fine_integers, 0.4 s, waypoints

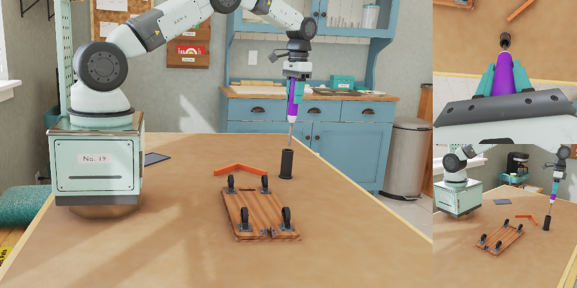R 582 204 272, -1 -1 -100, -27 96 0, 32. Camera 144 -1026 453, 14 95 -26, 99 -14 4
58155,20378,27195,4279,-31021,78,3160

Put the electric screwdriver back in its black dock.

58054,20585,22079,4310,-31003,68,36
